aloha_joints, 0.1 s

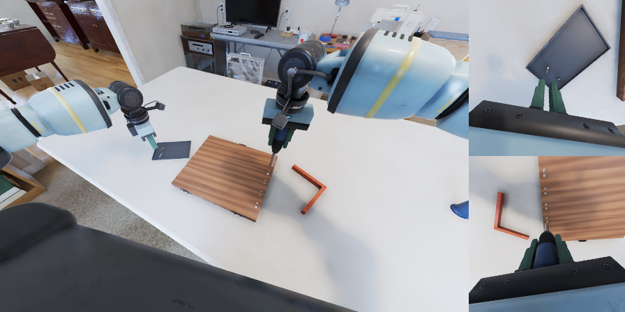R joints 131 12 -98 79 -78 87 -114, 552 -26 931, 0 0 -100, 0 100 0, 32. L joints 110 61 -88 84 86 -82 163, 549 437 807, 0 0 -100, -64 -77 0, 10. Torso joints 359. Base. Head 14 50. Camera 205 19 1256, 62 16 -77, 24 -97 0
[1.923, 1.068, -1.538, 1.467, 1.496, -1.436, 2.847, 0.09, 2.294, 0.216, -1.703, 1.382, -1.370, 1.514, -1.994, 0.29, 0.359, 0.000, 0.000, 0.000, 0.247, 0.874]

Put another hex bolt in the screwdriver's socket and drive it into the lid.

[1.922, 1.067, -1.538, 1.465, 1.496, -1.436, 2.846, 0.09, 2.296, 0.216, -1.702, 1.382, -1.368, 1.516, -1.994, 0.00, 0.359, 0.000, 0.000, 0.000, 0.249, 0.874]
